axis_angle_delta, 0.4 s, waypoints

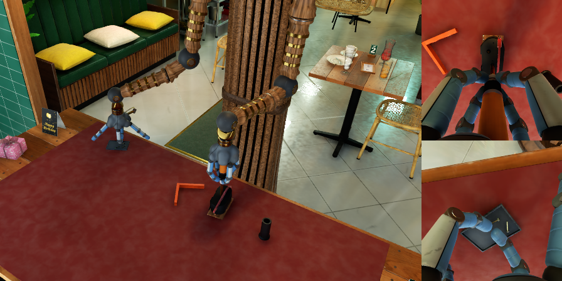R 401 -544 24, 0 0 -100, 80 60 0, 5, tips 0 -13 163, 145 0 159, 0 12 163, -146 0 157. L 521 154 186, 2 0 -100, -82 57 -1, 24, tips 0 24 178, 22 1 177, 0 -20 177, -22 -2 177. Base. Camera 1623 719 1267, -70 -40 -58, -52 85 4

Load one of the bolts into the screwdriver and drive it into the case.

right position: 0.1 0.0 0.0; gripper: 0.5; thumb: 0.0 0.0 0.0; index: 0.2 0.0 -0.1; middle: 0.0 0.0 0.0; ring: 0.0 0.0 0.0
left position: -0.3 0.0 -1.2; rotation: 0.44 0.90 0.03 0.2; gripper: 1.0; thumb: 0.0 -2.4 -1.4; index: -3.4 0.0 -2.4; middle: 0.0 3.6 -2.5; ring: 3.4 0.2 -2.3
base: 0.0 0.0 0.0
